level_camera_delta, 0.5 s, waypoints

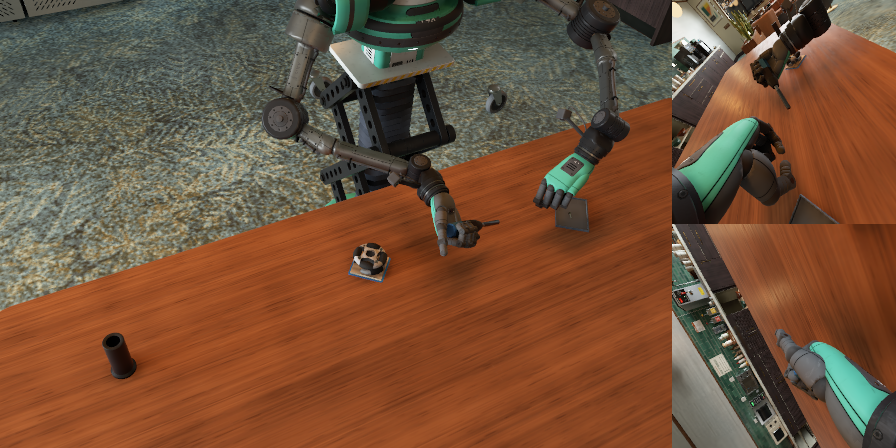R 303 899 892, 63 -42 -65, -9 80 -60, 0, tips 65 95 80, 22 43 76, 5 42 75, -11 39 72, -29 50 76. L 504 976 1061, -6 100 2, 78 3 62, 3, tips 18 -34 105, 18 -60 107, 7 -43 73, -10 -40 64, -21 -39 58. Base. Camera 1810, 1 70 71, 100 -2 0

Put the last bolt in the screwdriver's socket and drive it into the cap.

R511508509501500500500t499501500i500500497m500501496r500502498l500500499 L582515531496560495503t500502501i499498501m500500501r500500502l500500502
